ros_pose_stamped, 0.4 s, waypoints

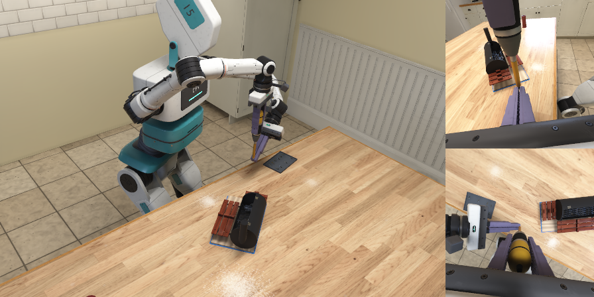R 432 3 274, 0 0 -100, 0 -100 0, 36. L 431 17 122, 0 -82 -57, -100 0 0, 2. Base. Camera 935 -1310 1094, -37 75 -55, 88 48 6
right_pose: {position: {x: 0.4322, y: 0.0030, z: 0.2739}, orientation: {x: 1.000, y: -0.001, z: 0.000, w: 0.002}}
right_gripper: {position: 0.0361}
left_pose: {position: {x: 0.4313, y: 0.0166, z: 0.1215}, orientation: {x: 0.626, y: -0.625, z: 0.328, w: 0.331}}
left_gripper: {position: 0.0018}
base: {forward: 0.0000, left: 0.0000, turn_left: 0.000}

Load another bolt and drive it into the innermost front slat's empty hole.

right_pose: {position: {x: 0.4317, y: 0.0001, z: 0.2747}, orientation: {x: 1.000, y: -0.001, z: 0.000, w: 0.002}}
right_gripper: {position: 0.0260}
left_pose: {position: {x: 0.4314, y: 0.0163, z: 0.1227}, orientation: {x: 0.625, y: -0.625, z: 0.330, w: 0.331}}
left_gripper: {position: 0.0000}
